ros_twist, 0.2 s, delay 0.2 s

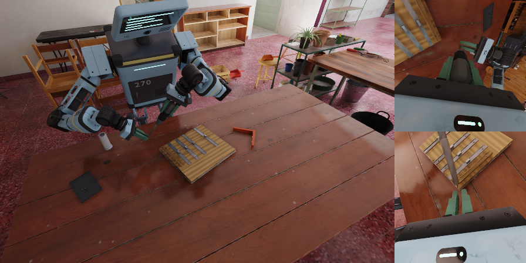R 425 -132 122, 18 66 -73, 96 -27 0, 9. L 461 -10 266, -15 -59 -79, -20 -76 61, 34. Base. Camera 1179 -157 766, -70 29 -66, 40 91 -3

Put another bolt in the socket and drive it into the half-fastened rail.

right_twist: {linear: {x: 0.037, y: -0.121, z: -0.027}, angular: {x: -0.13, y: 0.69, z: -0.79}}
right_gripper: {position: 0.009}
left_twist: {linear: {x: 0.047, y: 0.056, z: -0.008}, angular: {x: 0.32, y: 0.01, z: 0.09}}
left_gripper: {position: 0.000}
cmd_vel: {linear: {x: 0.000, y: 0.000}, angular: {z: 0.00}}
